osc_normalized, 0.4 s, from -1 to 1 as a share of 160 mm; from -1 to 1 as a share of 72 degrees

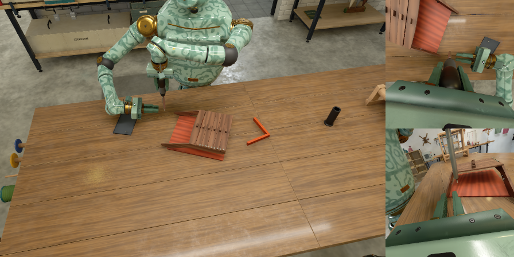R 439 -162 84, -16 98 -12, 99 16 -1, 14. L 457 -113 249, 0 -1 -100, 4 -100 1, 34. Base. Camera 1370 120 1068, -64 -6 -77, -10 99 0

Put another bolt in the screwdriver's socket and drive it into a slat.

[0.196, 0.385, 0.231, -0.159, 0.023, -0.098, 0.74, 0.369, 0.368, 0.060, -0.002, 0.003, -0.243, 1.00, 0.000, 0.000, 0.000]
